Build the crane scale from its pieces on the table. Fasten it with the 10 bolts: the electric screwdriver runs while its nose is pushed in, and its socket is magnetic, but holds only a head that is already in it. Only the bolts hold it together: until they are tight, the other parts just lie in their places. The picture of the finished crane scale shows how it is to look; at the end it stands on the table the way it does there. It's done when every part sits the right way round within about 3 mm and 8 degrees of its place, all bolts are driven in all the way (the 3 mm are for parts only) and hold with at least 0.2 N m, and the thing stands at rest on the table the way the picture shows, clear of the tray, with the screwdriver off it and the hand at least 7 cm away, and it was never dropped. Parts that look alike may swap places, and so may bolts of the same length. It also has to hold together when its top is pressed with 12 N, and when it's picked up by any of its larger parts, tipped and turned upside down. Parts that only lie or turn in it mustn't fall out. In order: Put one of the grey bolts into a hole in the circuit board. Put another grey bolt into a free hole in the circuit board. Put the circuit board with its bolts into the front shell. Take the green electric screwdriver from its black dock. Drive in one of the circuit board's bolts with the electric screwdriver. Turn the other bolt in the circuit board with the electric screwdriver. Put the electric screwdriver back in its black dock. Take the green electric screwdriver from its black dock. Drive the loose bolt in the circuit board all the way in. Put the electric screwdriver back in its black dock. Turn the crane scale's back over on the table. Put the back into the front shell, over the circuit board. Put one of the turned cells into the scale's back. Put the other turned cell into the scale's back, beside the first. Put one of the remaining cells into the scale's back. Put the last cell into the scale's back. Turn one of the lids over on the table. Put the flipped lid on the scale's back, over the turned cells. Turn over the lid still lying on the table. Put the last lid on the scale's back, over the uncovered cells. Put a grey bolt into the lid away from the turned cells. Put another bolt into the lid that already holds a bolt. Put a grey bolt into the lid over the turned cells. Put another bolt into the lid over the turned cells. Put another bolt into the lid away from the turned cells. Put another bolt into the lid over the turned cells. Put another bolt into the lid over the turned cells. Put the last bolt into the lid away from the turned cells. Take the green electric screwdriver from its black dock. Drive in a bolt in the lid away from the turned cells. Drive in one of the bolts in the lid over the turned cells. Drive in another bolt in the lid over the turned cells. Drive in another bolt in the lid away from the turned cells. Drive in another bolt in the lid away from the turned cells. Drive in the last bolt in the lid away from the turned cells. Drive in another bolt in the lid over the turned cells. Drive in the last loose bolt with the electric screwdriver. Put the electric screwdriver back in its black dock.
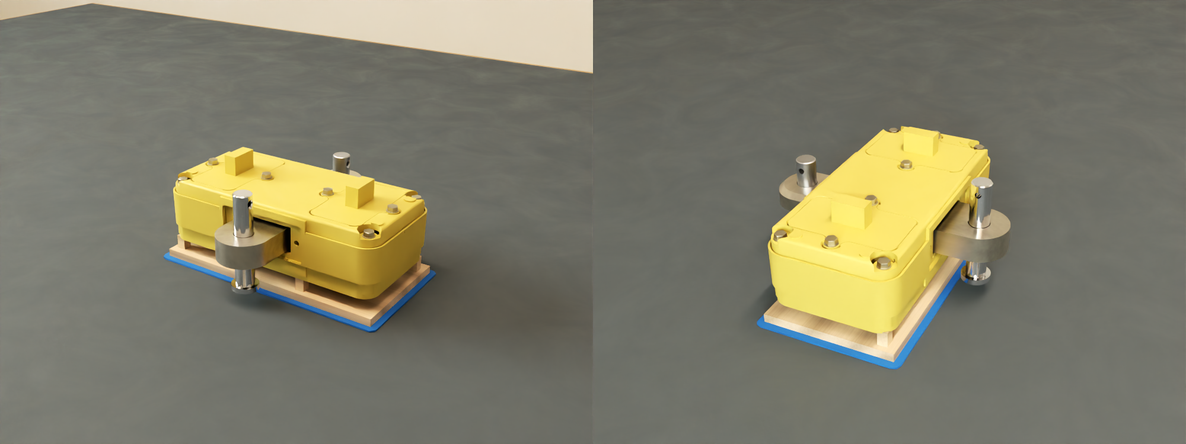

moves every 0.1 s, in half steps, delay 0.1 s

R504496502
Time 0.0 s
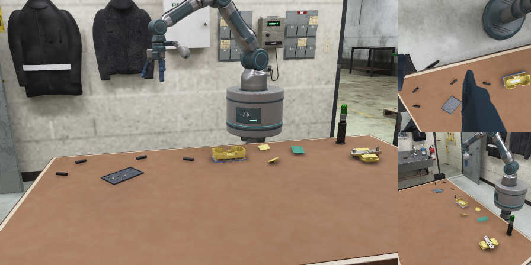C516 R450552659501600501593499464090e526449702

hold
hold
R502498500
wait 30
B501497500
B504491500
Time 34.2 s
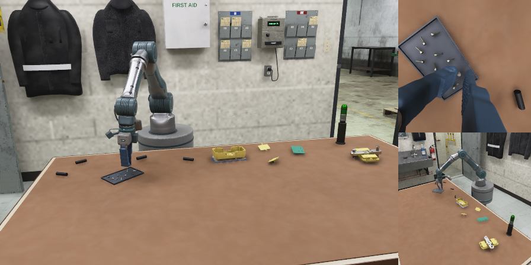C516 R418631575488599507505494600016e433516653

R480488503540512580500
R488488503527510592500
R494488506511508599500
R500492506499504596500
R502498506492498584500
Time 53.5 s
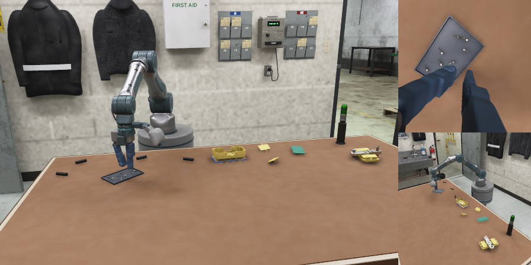C516 R426626555500600501594501465017e434526644

R502516544500508500500
R502524548500508500500
R502530540500506498500
R501530528500504498500
R499522514
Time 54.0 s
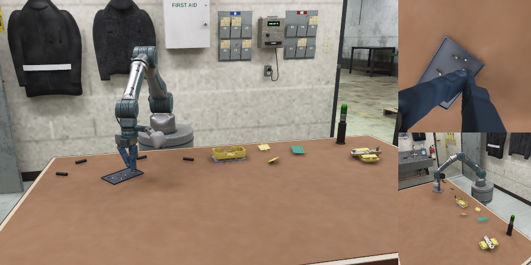C516 R427632565500600501592500460000e434521648

R498512506
R496506506
R490502507
R488498509
R488496509
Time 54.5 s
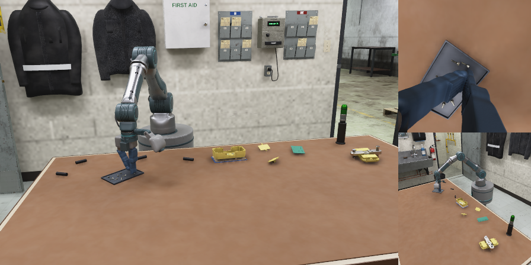C516 R426636567500600501592500460000e434522648

R490494507
R494490506
R498484502
R502482502
R502484500
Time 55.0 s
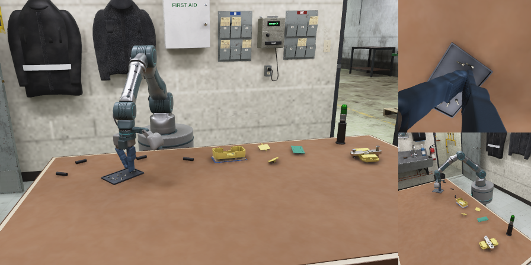C516 R424634567501600501592500460000e433520649

R502488500
hold
R500496502
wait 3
R500494498500500500514
R500486492500500500507
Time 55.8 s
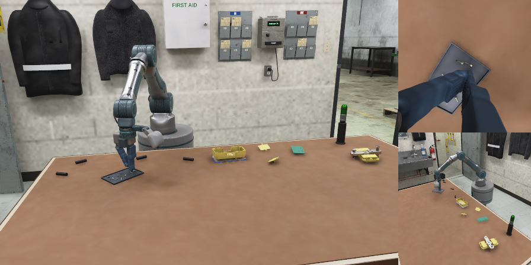C516 R425632567500600501592500460000e433520650

R501478480500500500513
R504474464
R506474456498500500504
R504480462
R501486478
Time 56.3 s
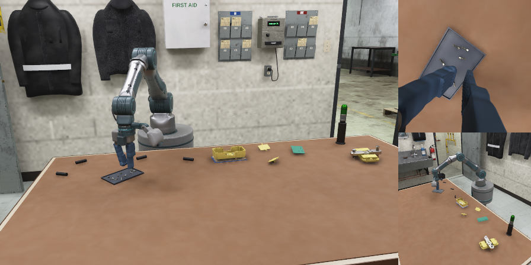C516 R426627559500600501592500460017e434523647

R500492492500500500500
hold
hold
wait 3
R500498504
R500502508498500494500
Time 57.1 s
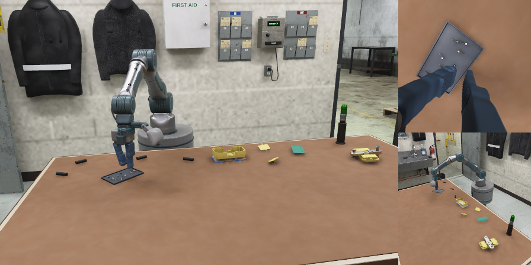C516 R426626557500600501592500460017e434525645

R501506516495500488500
R501516528489500477500
R504524538486498469500
R504528534487498471500
R505526526489498477500
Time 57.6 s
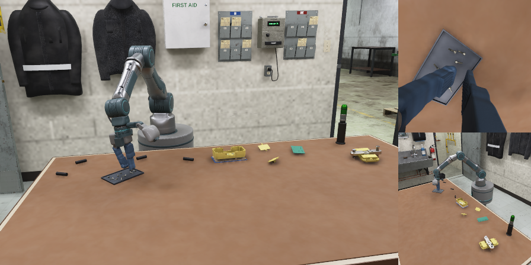C516 R427630563518598493590481461017e430521649

R503518514495500488500
R500508508
R500502504500500498500
R500500502
hold
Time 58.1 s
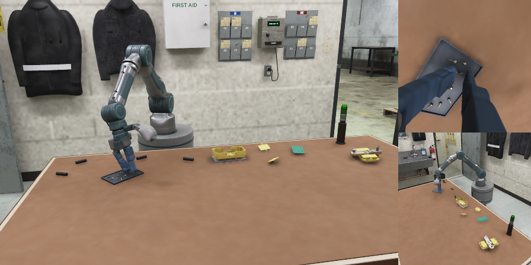C516 R427634565526596490588472462017e426520651

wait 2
R500498502
R500502502
R500506502
R500508502
R500506502
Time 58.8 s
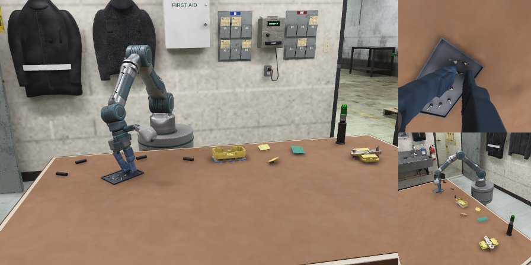C516 R427635565526596490588472462017e426520650

R500504502
R500502500
R500502500
R500502502
R500498502
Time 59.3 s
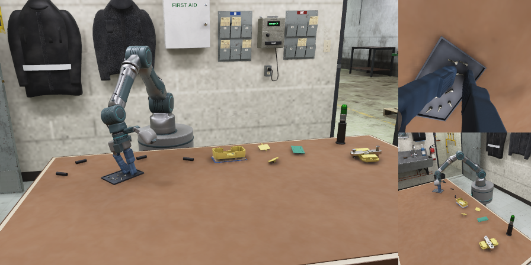C516 R427637565526596490588472462017e426521649

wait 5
R500498502500500500496
hold
R500498502500500500496
hold
hold
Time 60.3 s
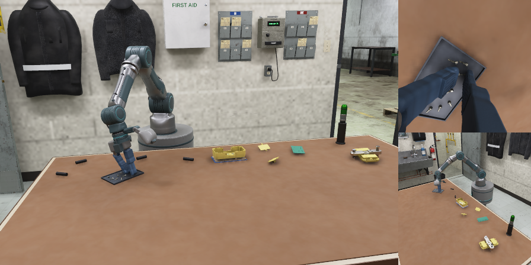C516 R427637565526596490588472462012e426521649

R500498502498500496500
R498498502496500492500
R498500502495500490500
R498500502495500490500
R500500502496500492500
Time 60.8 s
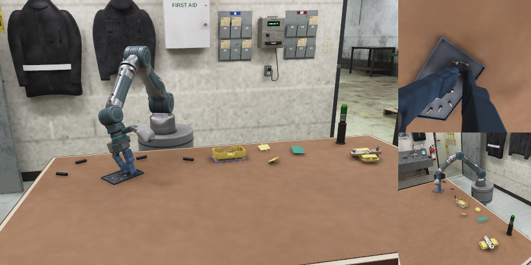C516 R427637565531594487587466463012e425521650

hold
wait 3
R500502502
R500506504
R500510504
R500514504
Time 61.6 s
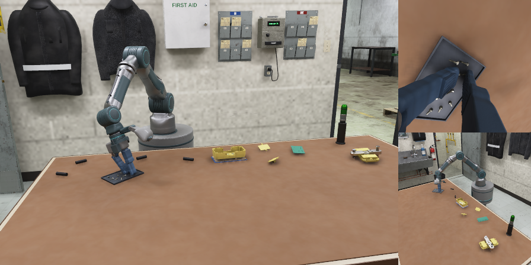C516 R427637565534593486586463464012e423521650

R500518502
hold
R500518502502500500497
hold
hold
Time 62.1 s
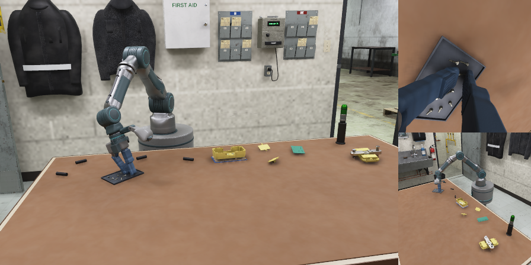C516 R427637565534593486586463464012e423522649

hold
R500518502502500502500
hold
hold
hold
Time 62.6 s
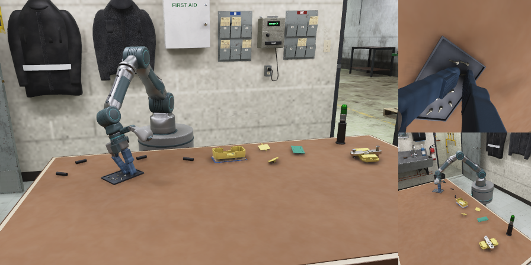C516 R427637565534593486585463464011e423522649

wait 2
R500518504502500504500
R500518504507500514500
R500516504513500525500
R500514504514500531500
R500514504512500531500
R500514504513500529500
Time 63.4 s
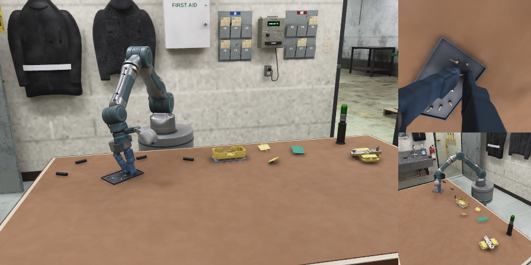C516 R427637565520598492590478462010e428522649

R500514504515500527500
R500514504513500529500
R500516504513498529496
R500514504513498529509
R500514506511500525490
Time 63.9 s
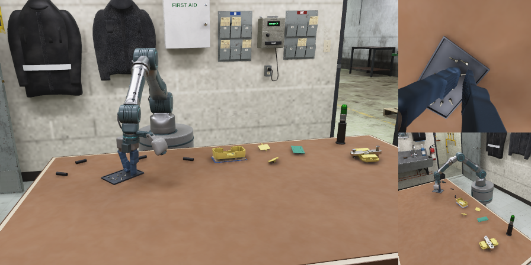C516 R427637565494600503592507461010e436524645

R500516506507500514500
hold
hold
R498514506502500500500
R500498502500500500500
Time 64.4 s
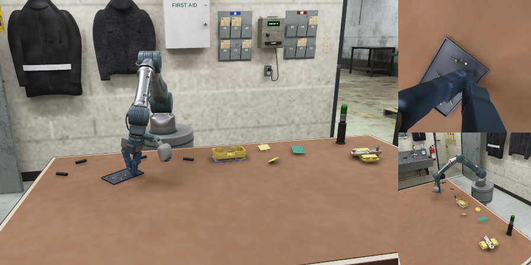C516 R427637565482598508590520462000e440527643

hold
hold
hold
hold
hold
R498500504502500502500
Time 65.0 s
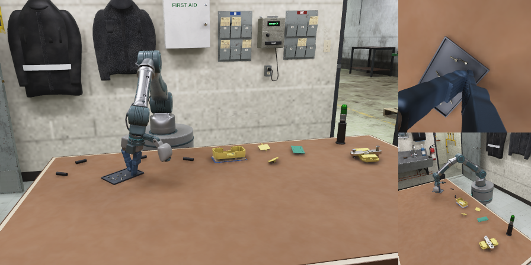C516 R427636565482598508590520462000e440526643

R498504504504500508500
R498506506505500510500
hold
hold
hold
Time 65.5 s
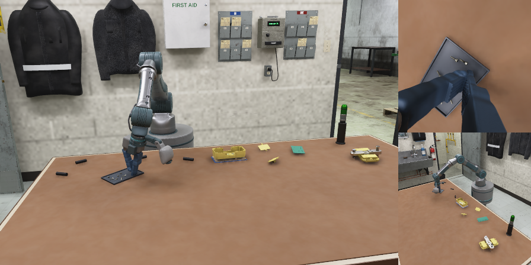C516 R427637565477597511589526462000e441528642

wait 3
R498504504
R498502502
R498500502
hold
R500498502
R500498502498498498500
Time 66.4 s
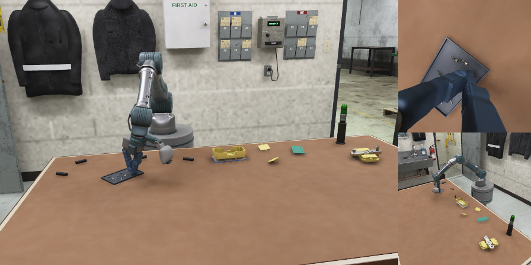C516 R427636565477597511589526462000e441528642

hold
R500496502498500496500
R502496502
R502496502498500498500
R504496500
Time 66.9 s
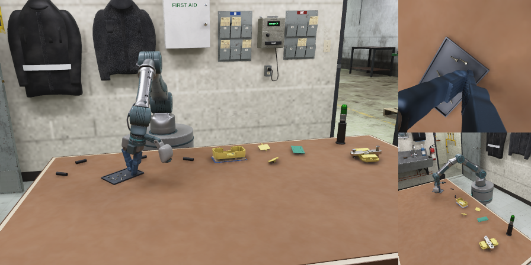C516 R427636565479597510590523462000e441527643

R504494500
R502492500498500498500
R502490502496500494500
R500488504497500490500
R500484502495500486514
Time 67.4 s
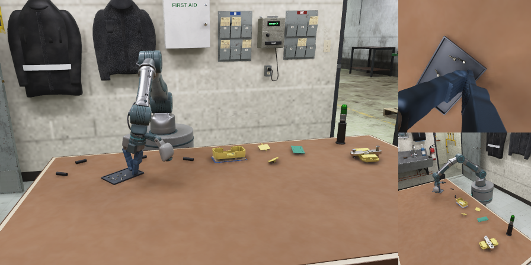C516 R428635564481598508590521462000e441526643

R500478500491500482509
R500478504495494486500
R497486510504484498500
R495494518515466515509
R493494526527446529500
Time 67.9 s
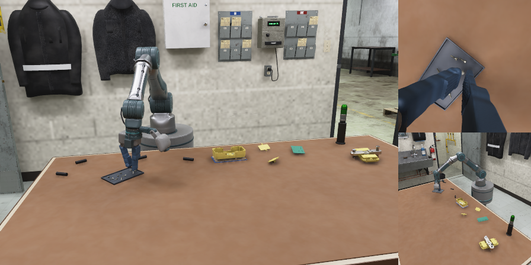C516 R428631565491599505594510467008e438522647

R489490527534432538500
R489488523538426540500
R487486515540424542500
R486486509540422542500
R484488503542424542500
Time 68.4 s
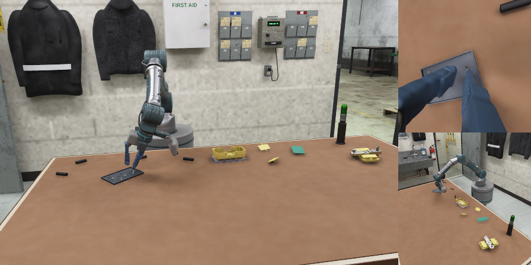C516 R425629571454587516587540531016e448526643

R486490497544426542500
R488494495546426544500
R490494493546426544500
R492494492544428546500
R494496492544428548500
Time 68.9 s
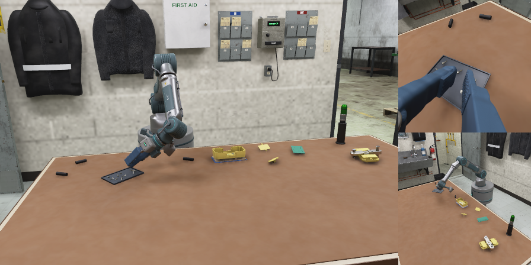C516 R422628570419558501527537589016e458530642

R496500492542432548500
R496504492536442542500
R498508494527458529500
R498506498513478517500
R498502502504492506500
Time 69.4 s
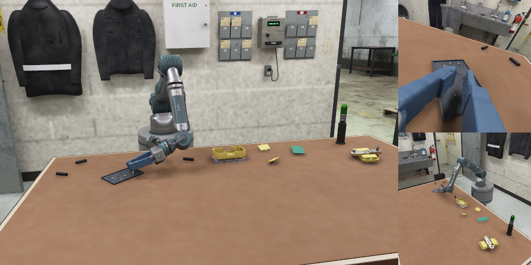C516 R421628567411531467466502594016e464532642

hold
R500498504500500500500
hold
hold
hold
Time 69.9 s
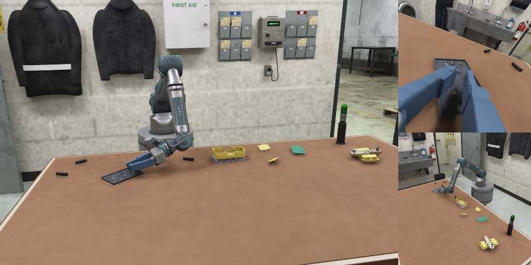C516 R421629567411529464462499593016e464532642

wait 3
R498498502500500500496
R500500500
R502502498
R502504498500500500506
R502508498500500500514
R502508498
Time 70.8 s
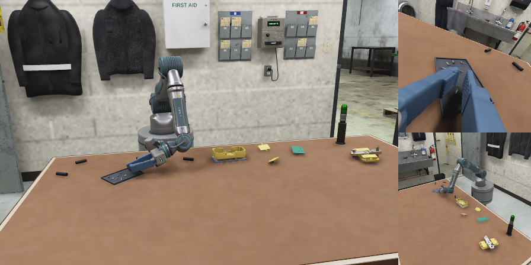C516 R421630566411529464463499593012e464533641

R500504498
R500500500498500500487
R498498502
hold
hold
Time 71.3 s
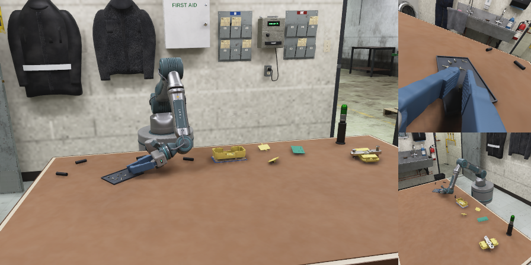C516 R421632565411529464463500593012e465535640

R500496502500500500496
hold
hold
R498498502500500500493
hold
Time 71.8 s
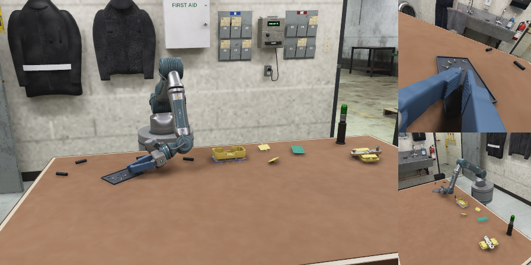C516 R421631565411529464463499593006e465535640

hold
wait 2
R500496502
R500492502
R500482502
R498472502
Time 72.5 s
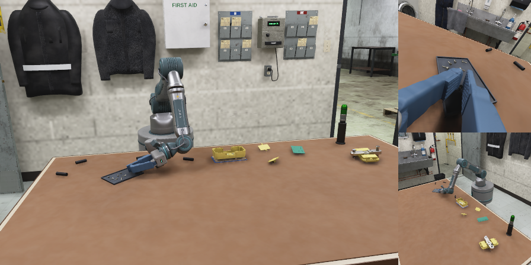C516 R421631565411529464463499593006e465534641

R498472502
R500476504
R500484502
hold
hold
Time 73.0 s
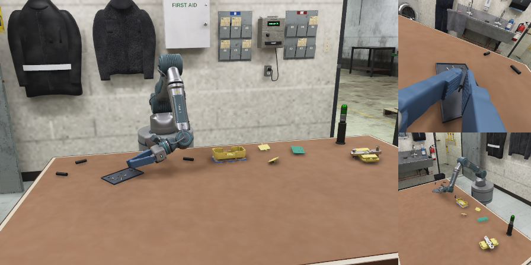C516 R422626565411529464463499593006e464531643

hold
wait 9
R498486504
R500474504
R512458507500496498500
R530450508500494500500
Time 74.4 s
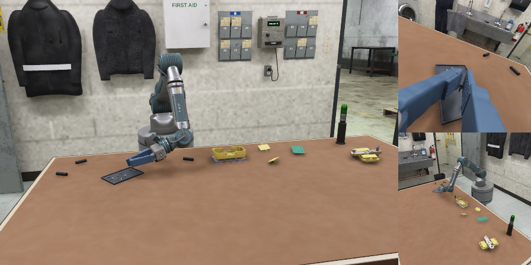C516 R421624565411529464463499593006e463529644

R555458519500488500500
R577476528500484500500
R590490537500480500500
R596498541500478500500
R602500539500478500500
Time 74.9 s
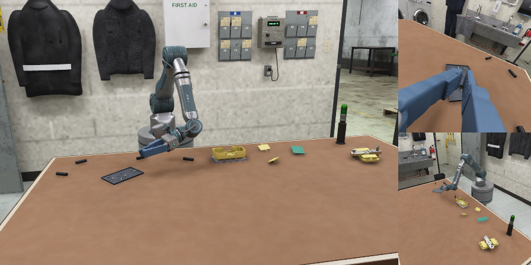C516 R437616571416529454452499588006e470521654

R604498533502478500500
R605496531502478498500
R603494531502478498500
R603496531500476500500
R605500531500476500500
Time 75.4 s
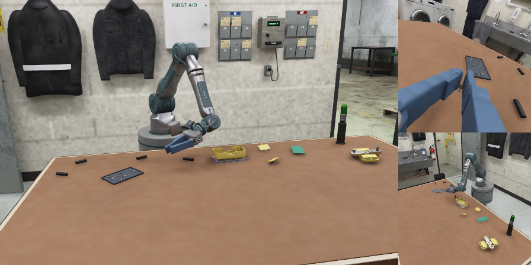C516 R462616579426530439436499577006e481518664

R604500533502478498500
R604496535502478498500
R602496533502476500500
R600498533500476500500
R600498533500476498500
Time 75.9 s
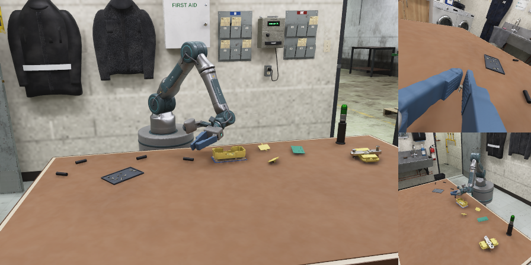C516 R492616588442530425420498560006e492517674

R602496537500476498500
R602494537502478500500
R602496535502478500500
R602496535500476500500
R602494537500476500500
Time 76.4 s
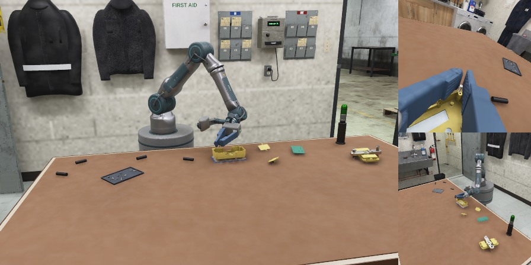C516 R519616597458531415410497543006e500518683

R604494537500476500500
R604494535500476500500
R604496537498476500500
R604496539498476502500
R606498537500476502500
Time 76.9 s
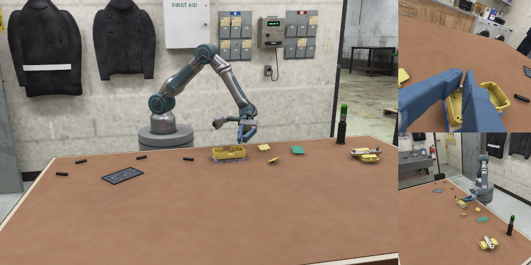C516 R544615605475531408403497526006e508521691

R606498533500474500500
R604498533500474500500
R602496535498476500500
R602498535498476500500
R604502535500476500500
